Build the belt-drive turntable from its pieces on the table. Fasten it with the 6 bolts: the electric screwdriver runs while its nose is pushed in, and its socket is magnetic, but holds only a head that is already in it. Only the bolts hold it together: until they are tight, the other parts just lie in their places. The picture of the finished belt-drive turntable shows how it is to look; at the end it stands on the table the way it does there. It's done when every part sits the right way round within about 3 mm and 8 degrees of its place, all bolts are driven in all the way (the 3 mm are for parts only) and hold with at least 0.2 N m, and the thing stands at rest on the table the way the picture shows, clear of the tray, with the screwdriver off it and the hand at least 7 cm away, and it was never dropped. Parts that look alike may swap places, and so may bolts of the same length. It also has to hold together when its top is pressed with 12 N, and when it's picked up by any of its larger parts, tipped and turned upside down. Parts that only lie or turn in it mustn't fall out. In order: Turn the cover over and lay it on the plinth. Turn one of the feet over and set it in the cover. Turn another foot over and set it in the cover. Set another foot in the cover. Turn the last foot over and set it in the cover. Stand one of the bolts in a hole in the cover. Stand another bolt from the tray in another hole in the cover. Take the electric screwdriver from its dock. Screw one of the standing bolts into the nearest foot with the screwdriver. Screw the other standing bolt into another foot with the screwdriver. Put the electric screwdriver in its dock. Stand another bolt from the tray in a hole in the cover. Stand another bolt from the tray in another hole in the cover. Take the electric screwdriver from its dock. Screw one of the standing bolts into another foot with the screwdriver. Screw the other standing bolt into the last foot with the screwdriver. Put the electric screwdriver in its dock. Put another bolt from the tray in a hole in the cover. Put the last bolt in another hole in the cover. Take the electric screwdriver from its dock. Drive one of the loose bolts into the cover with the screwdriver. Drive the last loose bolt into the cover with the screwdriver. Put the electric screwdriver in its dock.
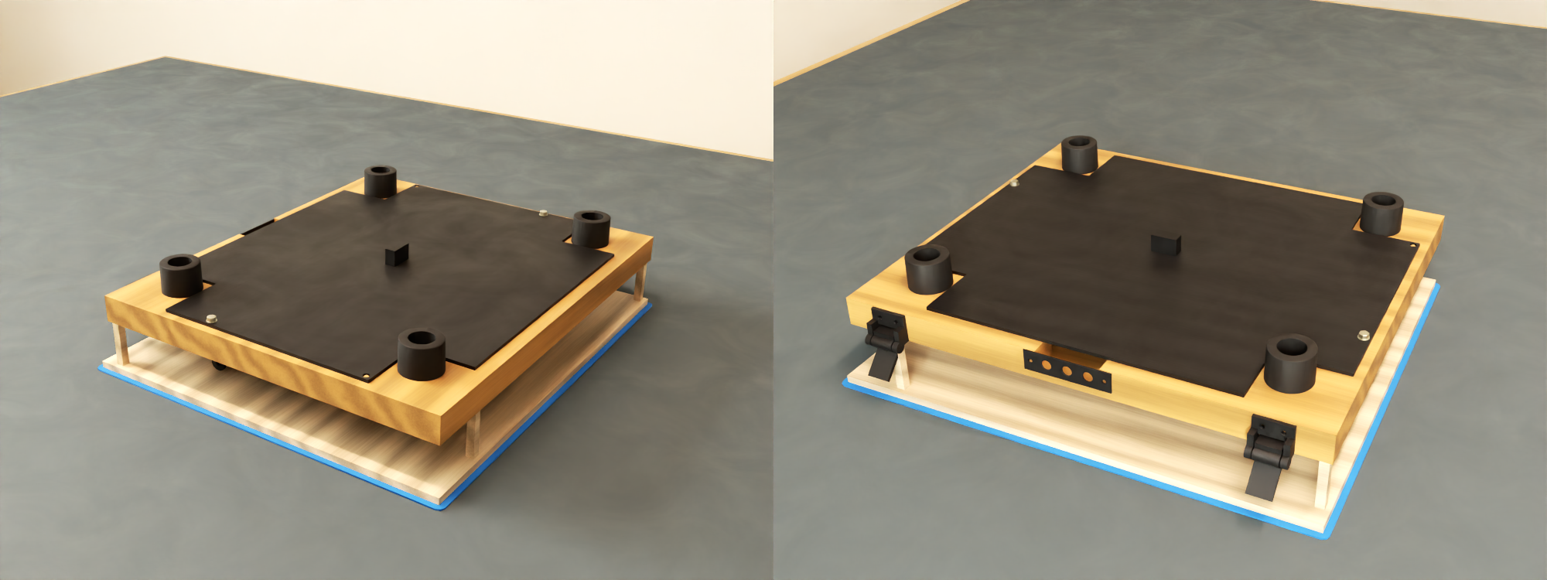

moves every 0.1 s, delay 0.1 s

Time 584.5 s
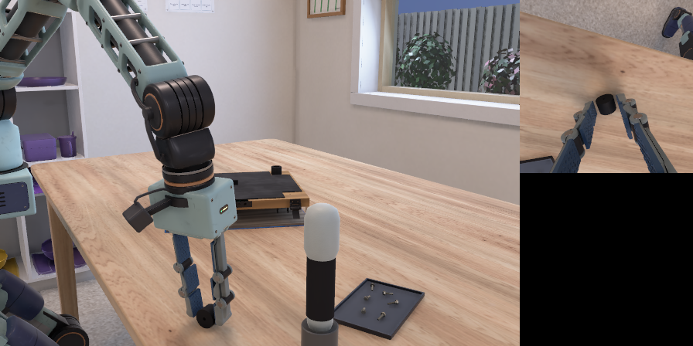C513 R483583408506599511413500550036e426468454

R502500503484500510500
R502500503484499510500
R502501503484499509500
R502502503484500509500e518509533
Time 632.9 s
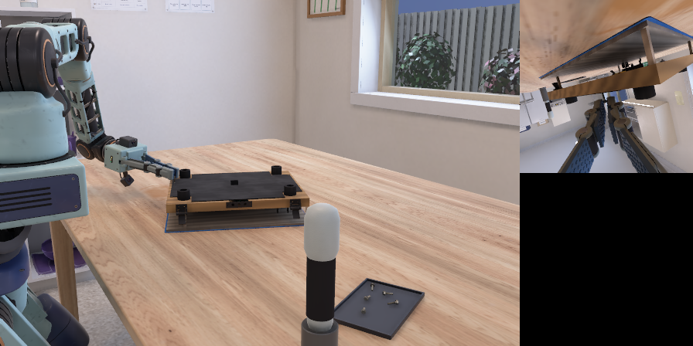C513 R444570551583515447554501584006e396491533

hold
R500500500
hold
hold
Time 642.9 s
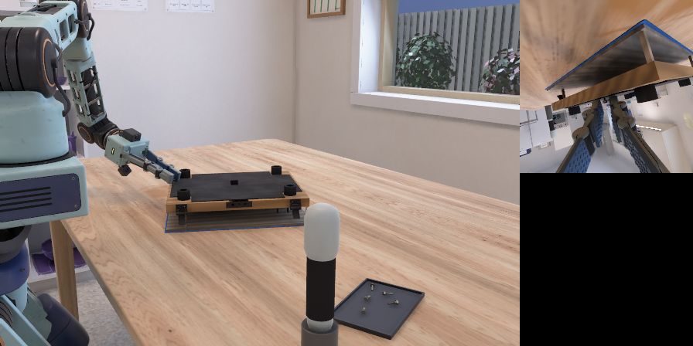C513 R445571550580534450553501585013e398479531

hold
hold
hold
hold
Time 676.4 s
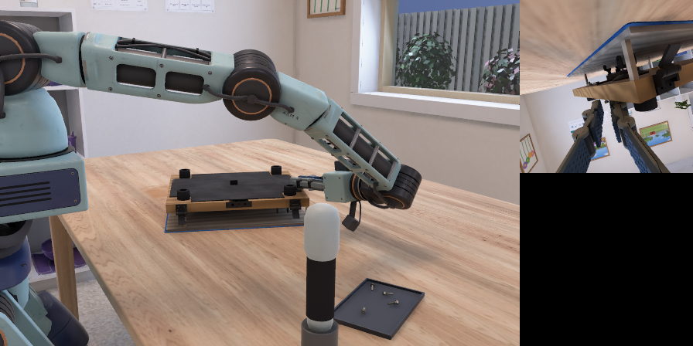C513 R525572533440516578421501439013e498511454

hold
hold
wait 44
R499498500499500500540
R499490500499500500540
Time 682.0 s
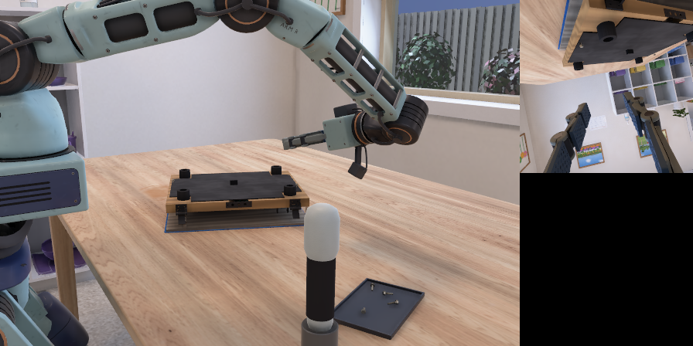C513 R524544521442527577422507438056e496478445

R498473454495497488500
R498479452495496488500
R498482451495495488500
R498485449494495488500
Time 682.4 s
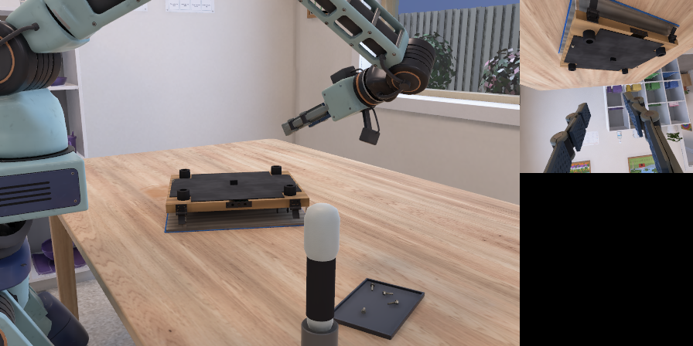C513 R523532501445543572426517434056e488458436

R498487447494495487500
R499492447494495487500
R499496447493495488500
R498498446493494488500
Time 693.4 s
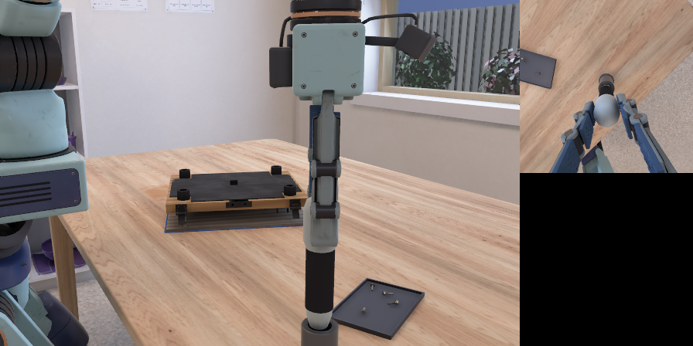C513 R517536368500600499496499400036e452427411

R500462500
R500461500
R500464500
R500470500
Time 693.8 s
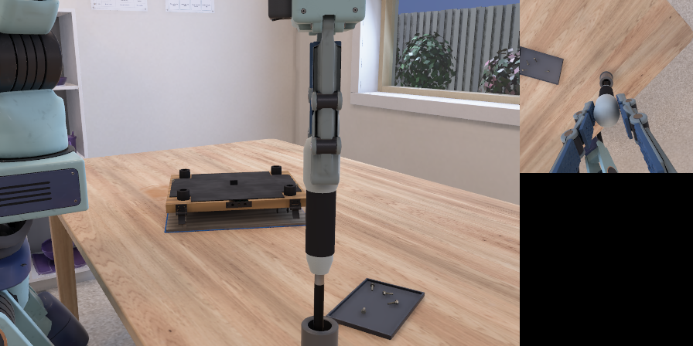C513 R517520368500600499496499400036e448423415

R500478505
R500486512
R501489521
R502489528
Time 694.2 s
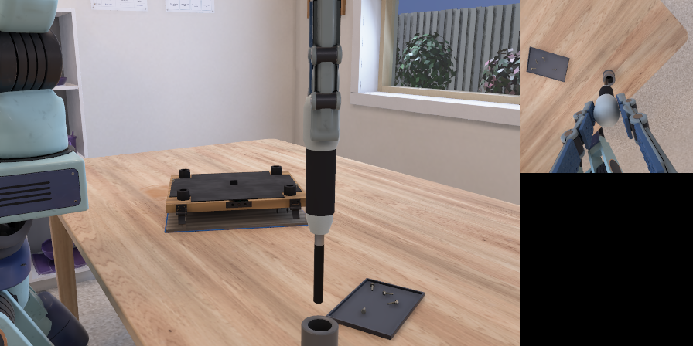C513 R517512372500600499496499400036e445421417

R503491536
R503494545
R503498550
R503500553
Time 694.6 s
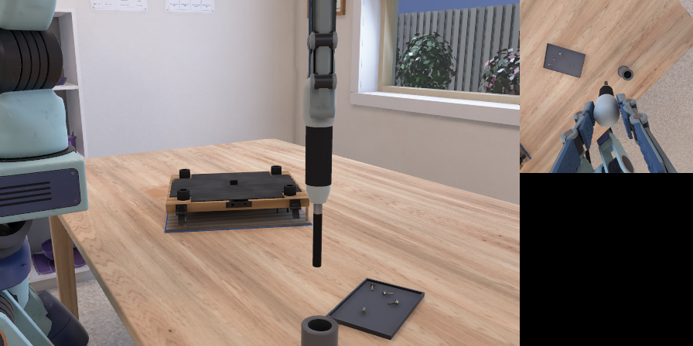C513 R518509389500600498496498400036e442418425

R502501554
R501500555
R502500555
R503501555
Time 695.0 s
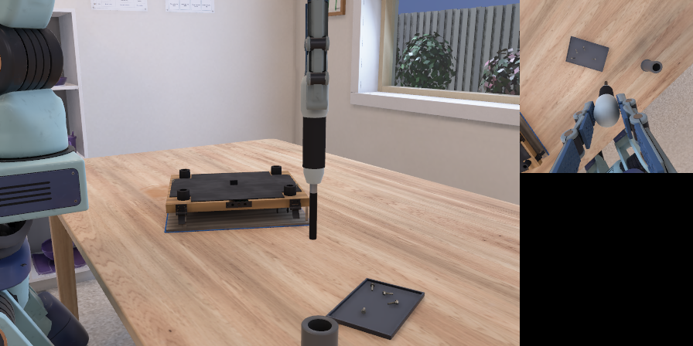C513 R519510413500600498496498400036e438415433

R502502556
R500504555
R501504553e502500507
R502503551
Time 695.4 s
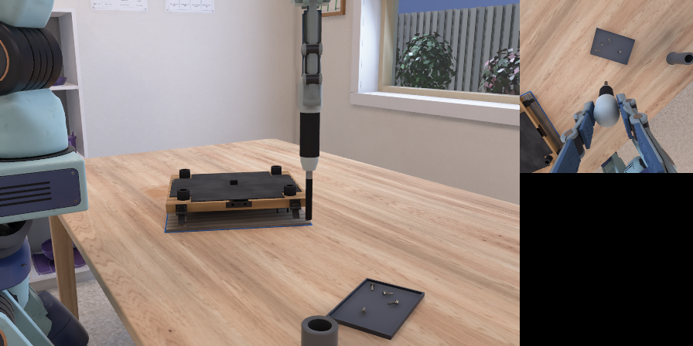C513 R520511437500600498496498400036e436414439

R502502551
R503501553
R503500553
R502500553
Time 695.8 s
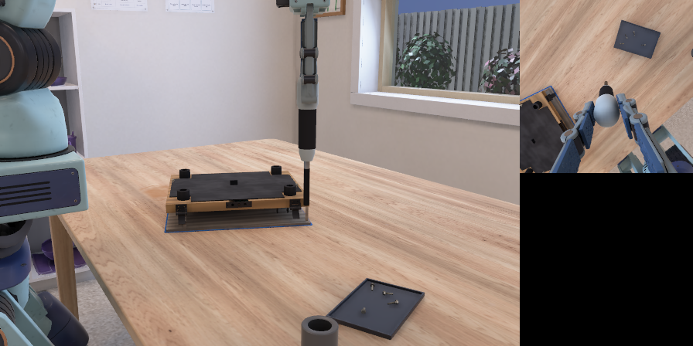C513 R522513460500600499496499400036e439414442

R501500553500499500500
R501502554
R502503554
R504503552
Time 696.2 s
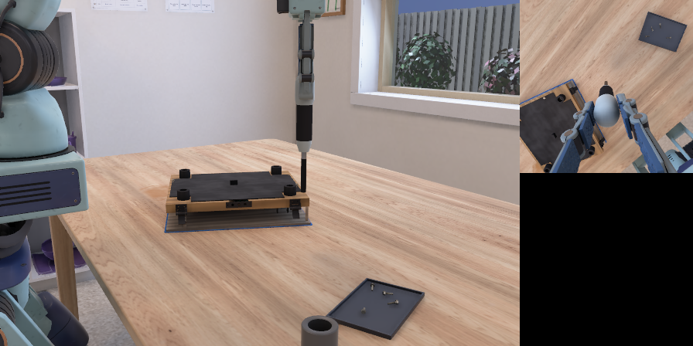C513 R522514484500600498497498400036e445417448

R505503552501500500500
R503503554
R501503554
R500503550e517515521
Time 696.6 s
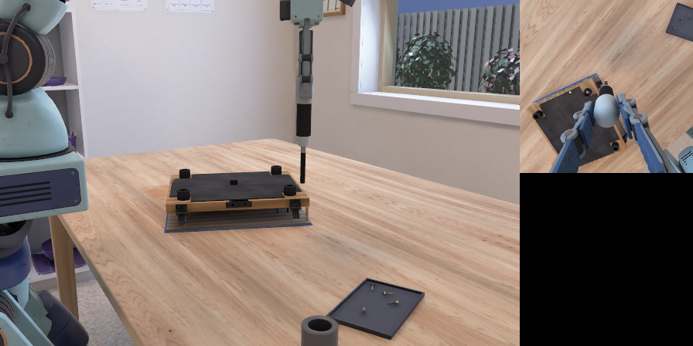C513 R524515508499600498497498400036e454422457

R501503546
R502502541
R502501536
R502502530
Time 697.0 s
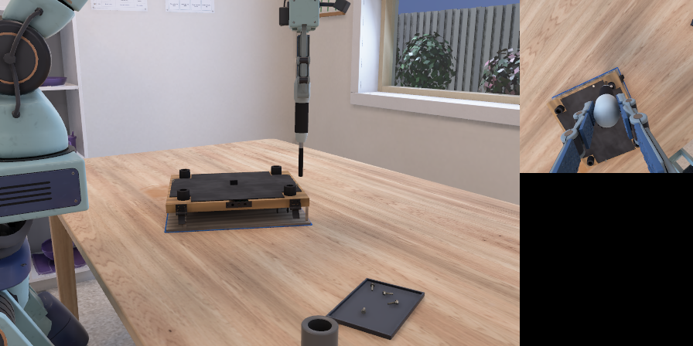C513 R524517527499600498497498400036e461430467

R501503522
R500505514
R500503508
hold
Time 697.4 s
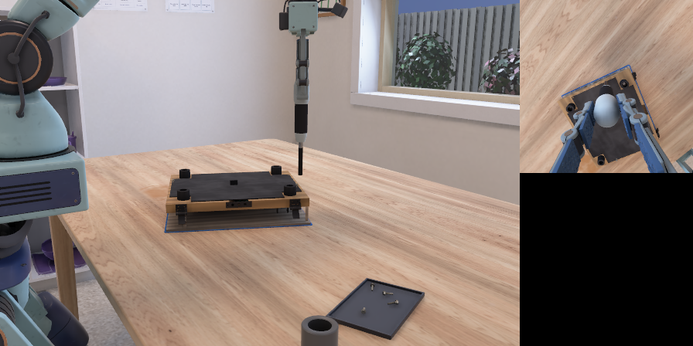C513 R525519536499600499497499400036e464435474

hold
hold
hold
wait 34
R498501499
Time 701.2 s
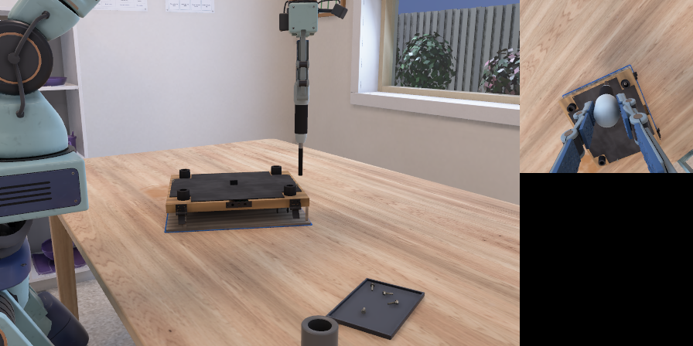C513 R525519536499600499497499400036e464435474

R496502499
R496503499
R496503500
R496504499
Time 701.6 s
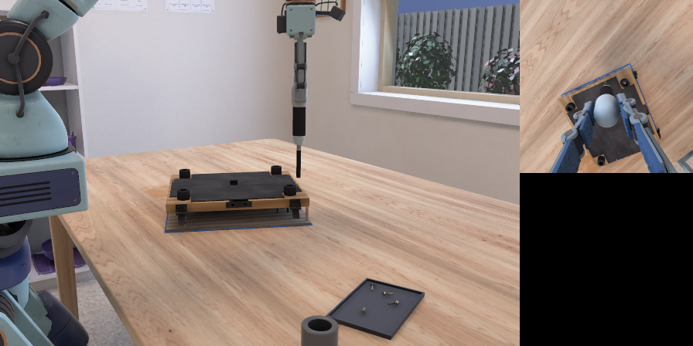C513 R524520536500600499497499400036e463434474

R497504499
R499504499
R499503499
R499503499
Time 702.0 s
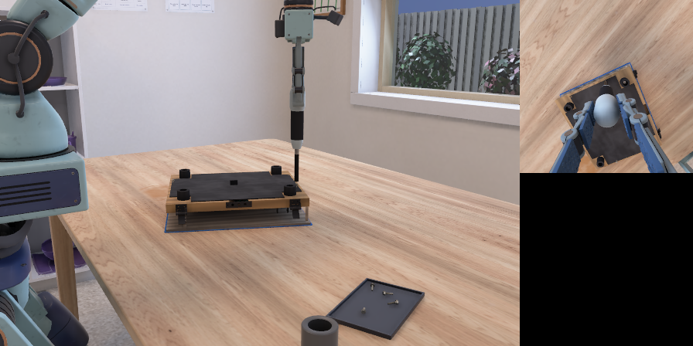C513 R523523536499600499497499400036e463434474

R500502500
hold
R500500500
R500500499
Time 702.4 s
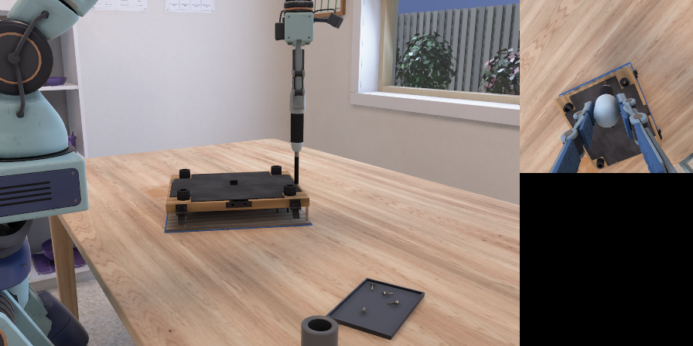C513 R523524536499600499497499400036e463434474

R500499500
R500499500
hold
hold
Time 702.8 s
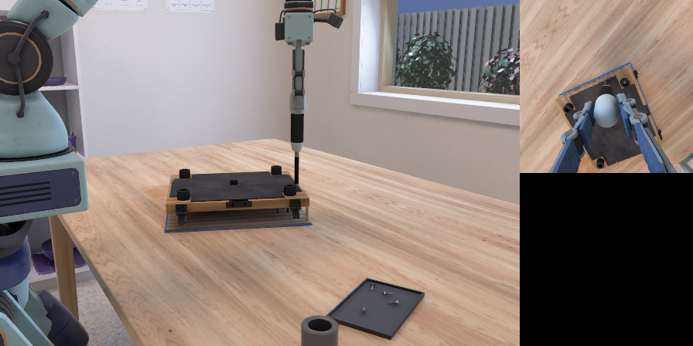C513 R523524536499600499497499400036e463434474

hold
hold
hold
hold
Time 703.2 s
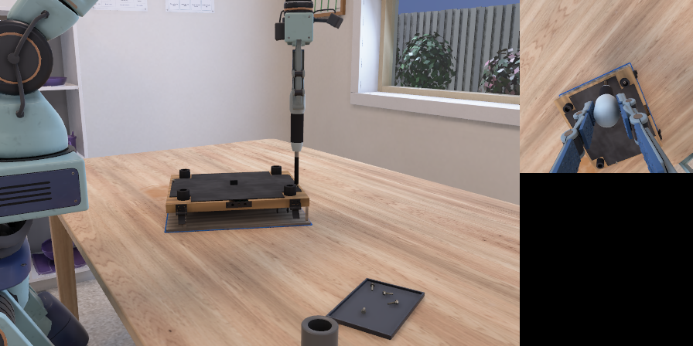C513 R523524536499600499497499400036e463434474

hold
hold
hold
hold
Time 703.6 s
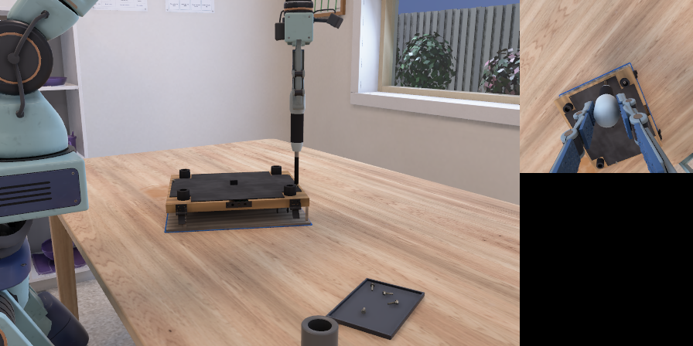C513 R523524536499600499497499400036e463434474

hold
hold
hold
hold
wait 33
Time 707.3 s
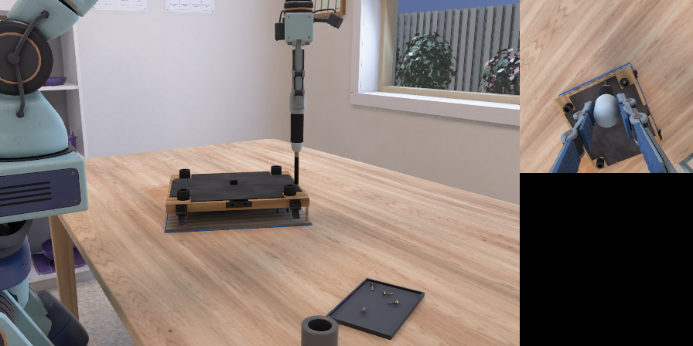C513 R523524536499600499497499400036e463434474

R501499501
R501500502
R500500502
R498501500
R498501498
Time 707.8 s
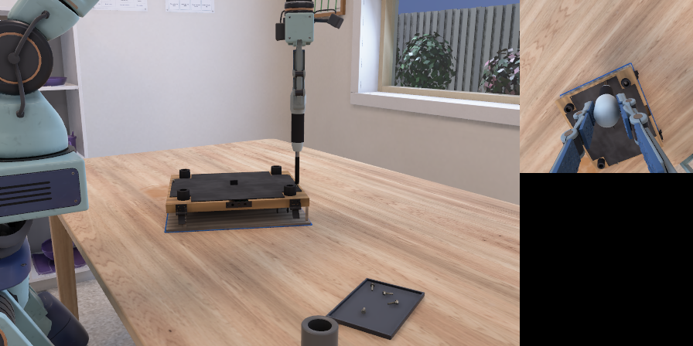C513 R523524536499600499497499400036e464434474

R499500497
R502500497
R503500499
R503500501
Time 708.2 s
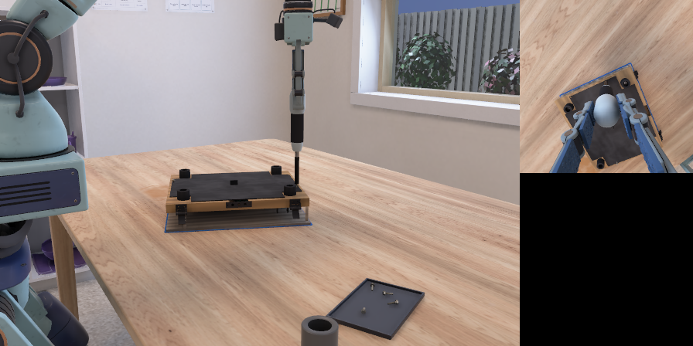C513 R523524536500600499497499400036e463434473

R501500502
R499500503
hold
R499499500
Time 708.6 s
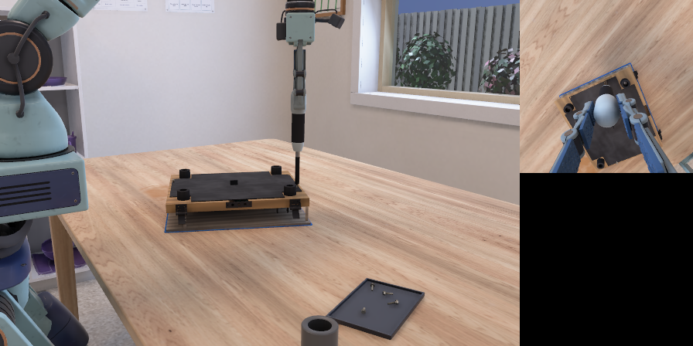C513 R523524536499600499497499400036e464435474

R499499499500495500500
R500499500500487500500
R500500500500483500500
R500500500500481500500
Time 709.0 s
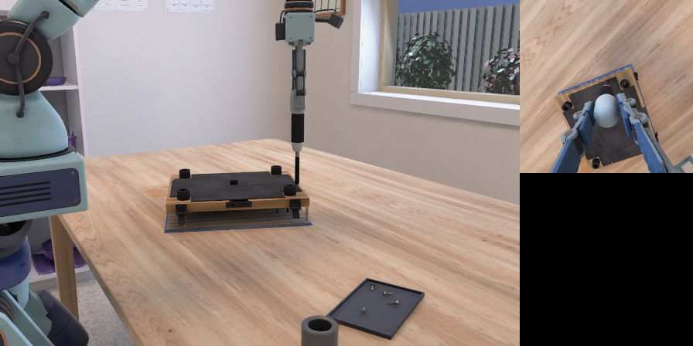C513 R523524536500600499506499400036e464435474

R500500500500481500500
R500500500500481500500
R500500500500486500500
R500500500
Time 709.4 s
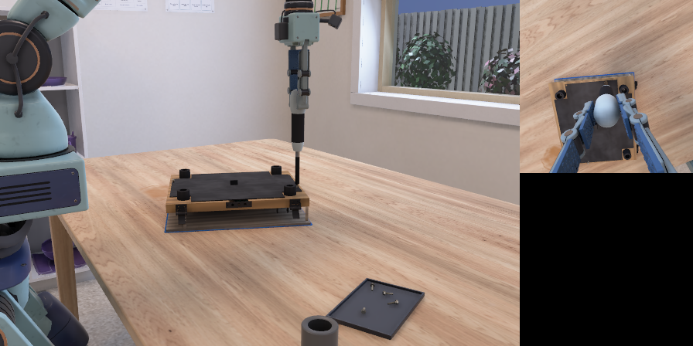C513 R523524536500600499535499406036e465435473

hold
hold
hold
Re488496514
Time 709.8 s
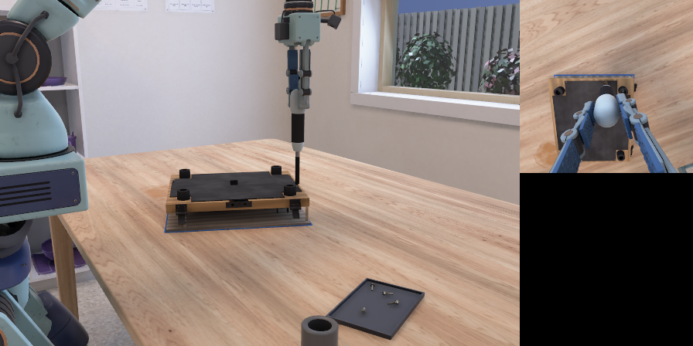C513 R523524537500600499539499408036e465435473

hold
hold
hold
hold
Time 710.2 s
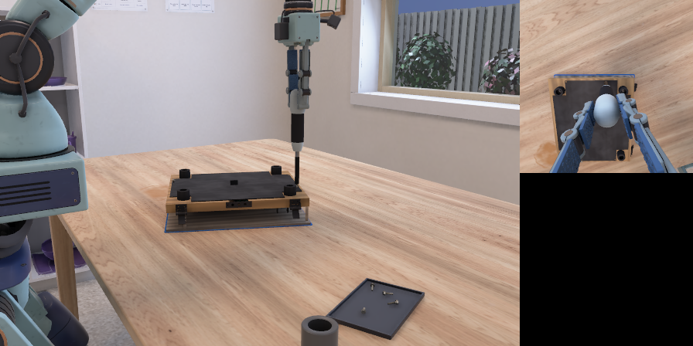C513 R523524537500600498539498408036e462434476

hold
hold
hold
hold
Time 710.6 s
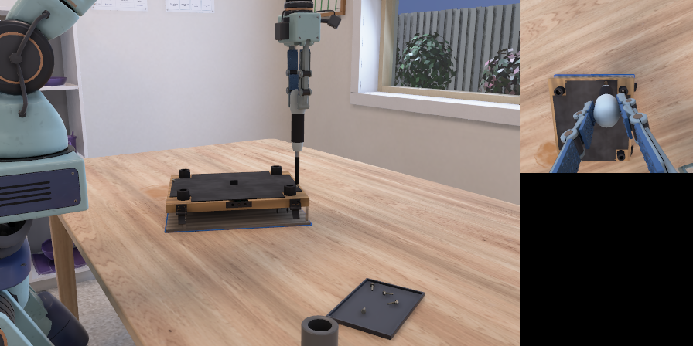C513 R523524537500600499539499408036e462434476

hold
hold
hold
hold
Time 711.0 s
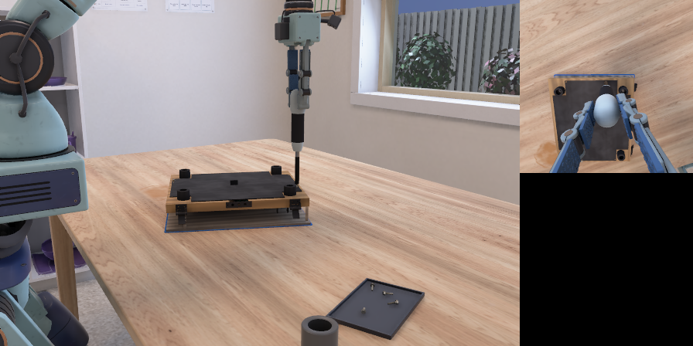C513 R523524537500600499539499408036e462434476

hold
hold
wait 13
R500498500
R500497500
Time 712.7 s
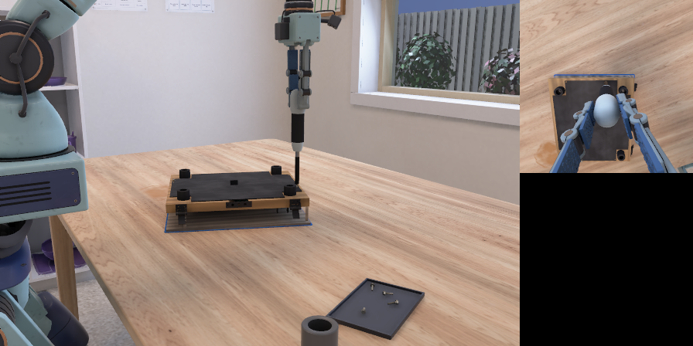C513 R523524537500600499539499408036e462434476

R500497500500507500500
R500497500500515500500
R500498500500518500500
R500499500500518500500
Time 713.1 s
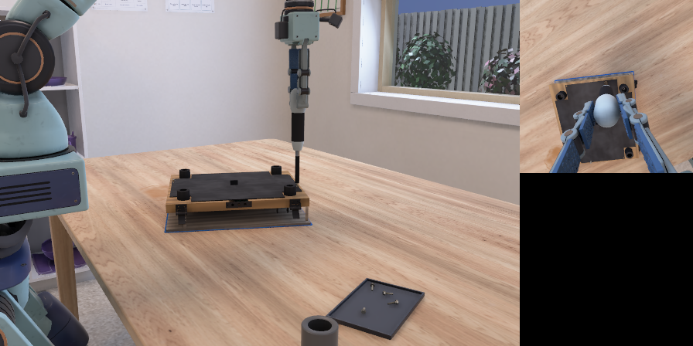C513 R523523536500600498525498403036e461434476

R499499500500519500500
R500500499500519500500
R500500499500512500500
hold
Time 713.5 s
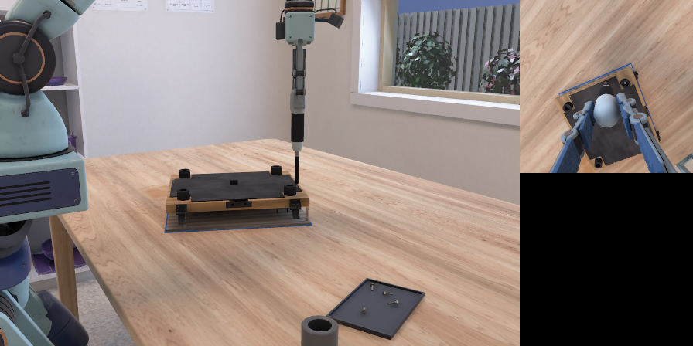C513 R523524536499600499498499400036e460434478

hold
hold
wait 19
R500499502
R499500503
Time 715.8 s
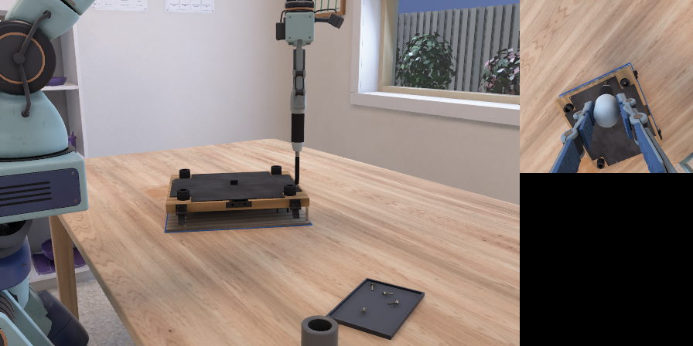C513 R523524536499600498497498400036e460434478

hold
R499500499
R499500498
R500500498
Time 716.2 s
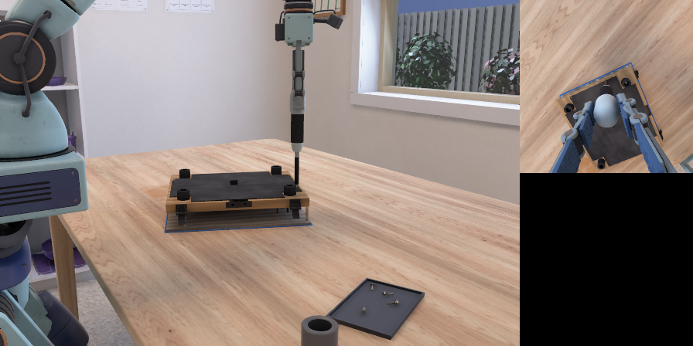C513 R523524537500600498497498400036e460434478

R501499498
R502500500
R502501501
R501501502
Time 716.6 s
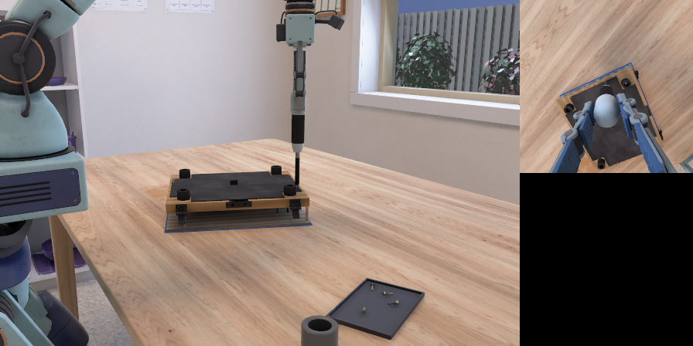C513 R523525536499600499497499400036e461434478

R499501502
R498500501
R498500500
R499500499501496500500
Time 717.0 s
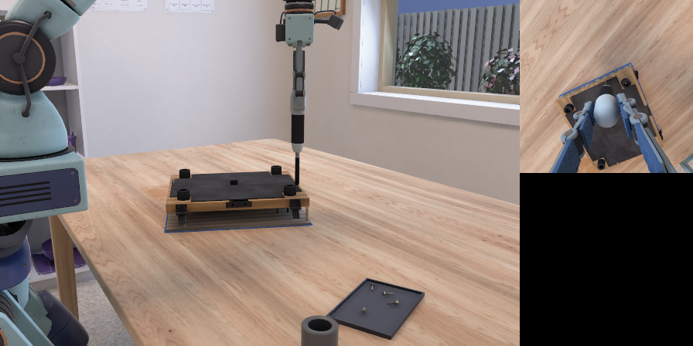C513 R523525537500600498497498400036e461434479

R500500500501488500500
R501500500500483501500
R501500501500481501500
R500500500500481500500
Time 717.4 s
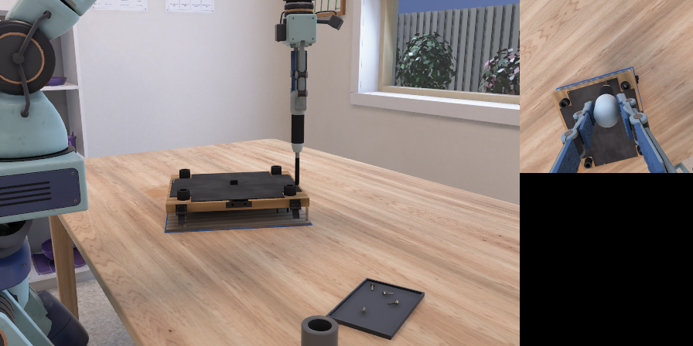C513 R523525537500600498516498401036e461434478

R499499500501481500500
R500499500501486500500
R500499501500493500500
hold
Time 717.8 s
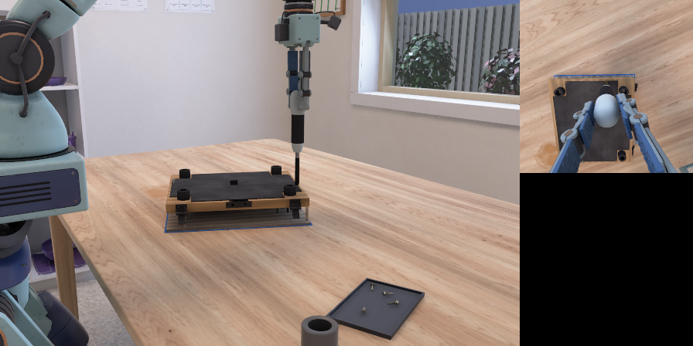C513 R523525537500600498539499408036e462434477

hold
hold
Re493498508
hold
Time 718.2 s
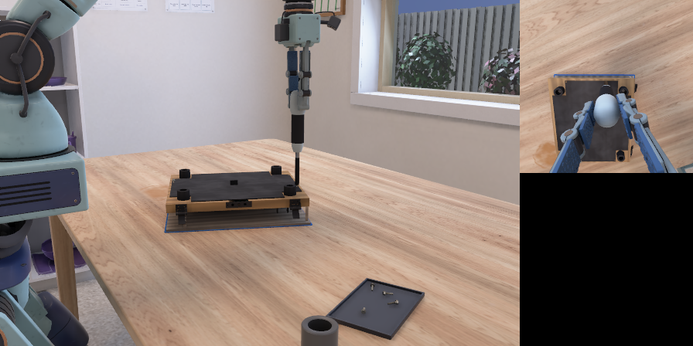C513 R523525537500600498539498408036e462434477

hold
hold
hold
hold
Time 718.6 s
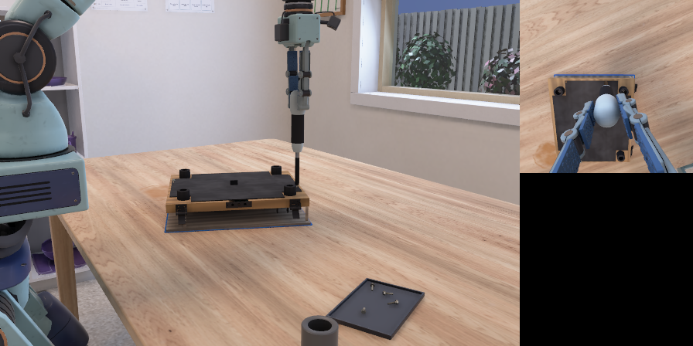C513 R523525537500600498539498408036e460434479

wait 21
R500496500
R500491500
R500484499
R500479497
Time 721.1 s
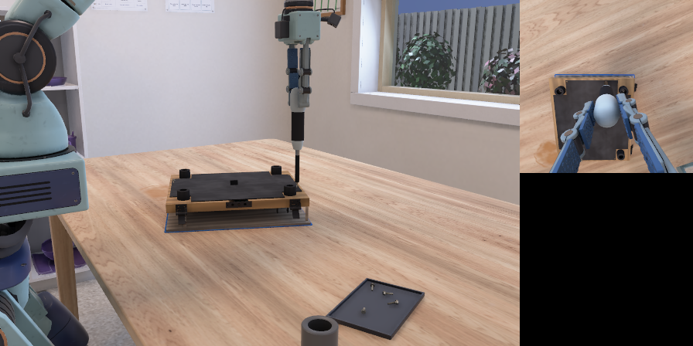C513 R523522537500600498539498408036e460434479

R499480493
R497484489
R495490483501500500500
R493495478
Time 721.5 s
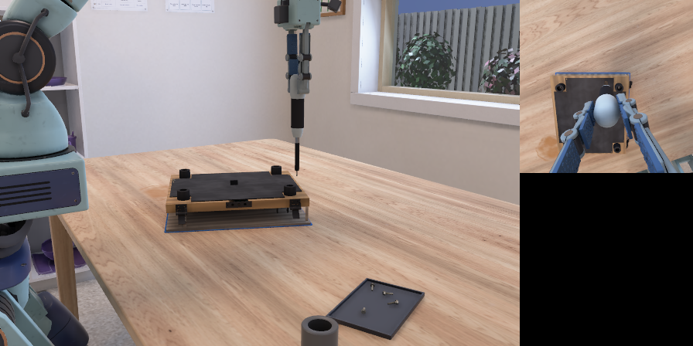C513 R522515534500600499539499408036e458431476

R492499476
R493501479
R494503485
R497505491
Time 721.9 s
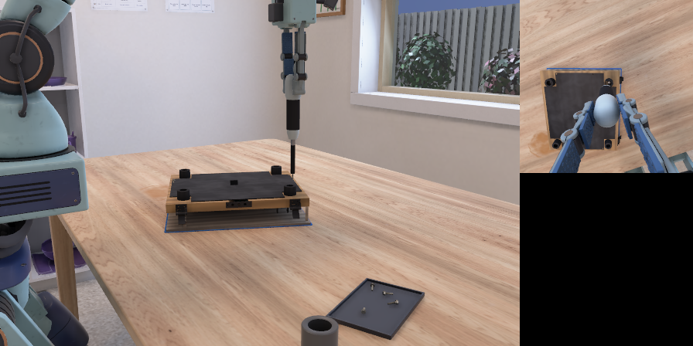C513 R519515524501600500539499408036e453425469

R499505496
R500503499
hold
hold
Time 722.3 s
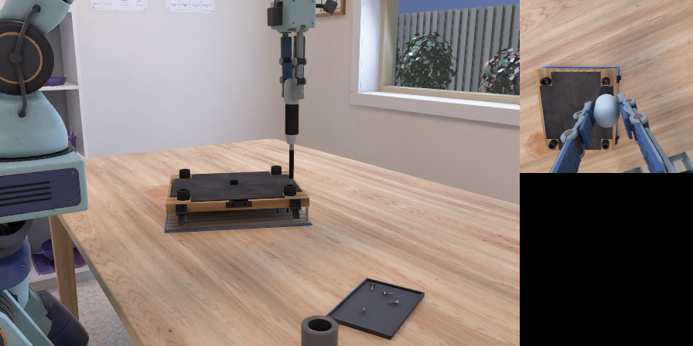C513 R519517522500600499539499408036e452424469

hold
hold
hold
hold
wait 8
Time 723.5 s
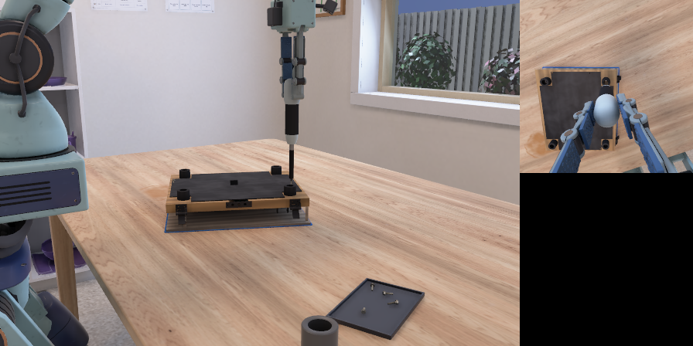C513 R518517523500600499539499408036e452424469

hold
hold
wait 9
R498500500
R497502499
